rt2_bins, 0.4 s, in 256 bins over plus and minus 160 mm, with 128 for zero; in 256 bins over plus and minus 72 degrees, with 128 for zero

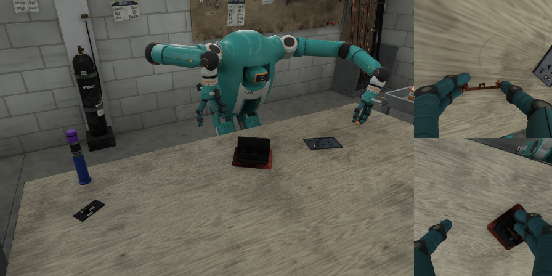R 440 -403 184, 0 0 -100, -31 95 0, 99, tips 0 -59 145, 12 58 147, -12 58 147. L 524 364 47, 2 -39 -92, 21 -90 39, 52, tips 0 36 146, 12 -28 146, -12 -39 147. Base. Camera 1414 -835 664, -81 34 -47, 40 91 -3

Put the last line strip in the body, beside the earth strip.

0 128 128 128 128 128 128 53 128 128 128 128 128 128 128 128 128 126 119 129 120 153 176 180 128 128 128 128 128 128 128 128 128 128 128 128
